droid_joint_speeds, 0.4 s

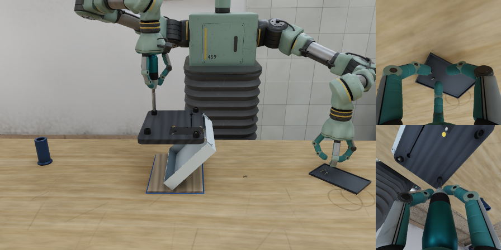R joints 119 47 -105 109 -104 110 -76, 451 -237 277, -2 0 -100, 16 -99 -1, 23, tips 0 -18 146, 22 7 147, -13 10 146. L joints 61 49 -66 92 -145 113 103, 513 326 31, 0 -1 -100, -20 98 -1, 34, tips 0 25 133, 21 -12 133, -22 -12 132. Torso joints 316. Base. Camera 1416 -90 515, -93 -4 -37, -4 100 -1

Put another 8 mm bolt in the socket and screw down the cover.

[-0.03, 0.01, 0.00, 0.01, -0.01, -0.03, 0.01, 0.95, 0.000, 0.000, 0.000, 0.000, 0.000, 0.000, 0.000, 0.000, 0.000, 0.00, 0.00, 0.00, -0.01, 0.00, 0.00, 0.00, 0.76, 0.000, 0.000, 0.000, 0.000, 0.000, 0.000, 0.000, 0.000, 0.000, 0.000, 0.000, 0.000, 0.000]
